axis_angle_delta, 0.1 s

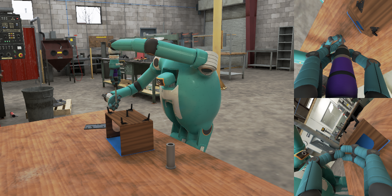R 397 -195 942, 17 99 0, 59 -10 -80, 0, tips 0 -4 128, 12 3 129, -12 4 130. L 403 -200 1081, 1 -2 -100, 80 60 0, 21, tips 0 19 144, 12 -20 146, -12 -18 146. Base. Camera 1099 1338 1319, -51 -84 -20, -85 52 -3

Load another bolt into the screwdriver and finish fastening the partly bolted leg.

right position: 0.0 0.0 0.0; thumb: 0.0 0.3 -0.2; index: 0.0 -0.2 -0.1; middle: 0.0 -0.2 -0.1
left position: -0.1 0.0 0.1; rotation: 0.00 0.00 -1.00 12.9; gripper: 0.6; thumb: 0.0 -2.9 -1.5; index: 0.0 2.5 -1.1; middle: 0.0 2.0 -0.9
base: 0.0 0.0 0.0
